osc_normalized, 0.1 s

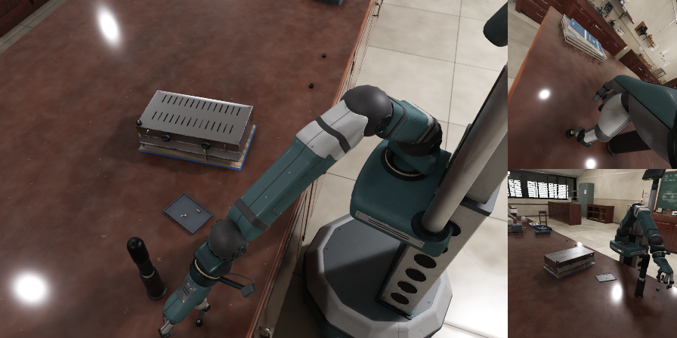R 302 675 58, 4 10 -99, 36 93 10, 41, tips 16 7 121, 15 82 118, 6 43 74. Base. Camera 13 847 944, 34 -53 -78, -84 -53 -1

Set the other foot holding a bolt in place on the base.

[0.014, -0.046, -0.047, -0.035, 0.009, -0.011, 0.44, 0.000, 0.016, -0.014, 0.001, -0.021, -0.001, 0.000, 0.000, 0.000, 0.000, 0.000, 0.000]
